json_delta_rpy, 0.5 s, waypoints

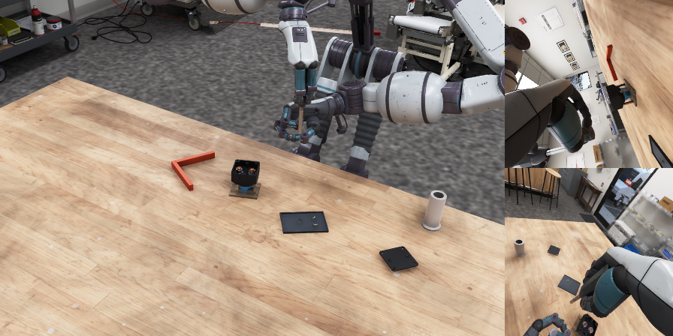R 620 126 1066, -6 -2 -100, 82 57 -6, 25, tips 21 33 153, 33 79 154, 8 77 155. L 587 89 907, 96 20 -19, -23 96 -17, 0, tips 25 -51 133, 28 -66 134, 9 -55 79. Base. Camera 1772 676 1699, -71 -42 -56, -52 85 3

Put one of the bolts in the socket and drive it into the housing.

{"right": {"position": {"x": -21.8, "y": -40.0, "z": -7.2}, "rotation": {"roll": -0.9, "pitch": -0.1, "yaw": -15.8}, "grip": 0.09, "thumb": {"thumb_x": 3.3, "thumb_y": 33.0, "thumb_z": -11.0}, "index": {"index_x": -3.0, "index_y": -18.3, "index_z": -5.9}, "middle": {"middle_x": 0.0, "middle_y": -13.5, "middle_z": -6.0}}, "left": {"position": {"x": -0.6, "y": -0.4, "z": 0.1}, "thumb": {"thumb_x": -0.5, "thumb_y": -2.1, "thumb_z": -2.0}, "index": {"index_x": 0.7, "index_y": 3.7, "index_z": -2.0}, "middle": {"middle_x": 0.0, "middle_y": 0.0, "middle_z": -0.1}}, "base": {"forward": -0.3, "left": 0.0, "turn_left": 0.0}}
